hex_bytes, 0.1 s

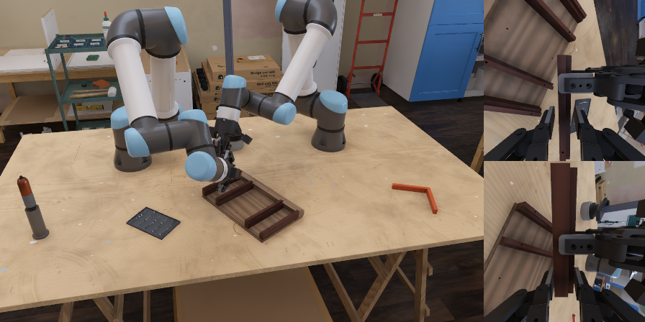R -30 710 1066, 26 57 78, 18 -82 54, 28. L -70 705 1108, -18 82 -54, -27 -57 -78, 30. Camera 1615, 1 53 85, 100 -1 0

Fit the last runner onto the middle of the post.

800800800800800800C8380480580F800800800A6E
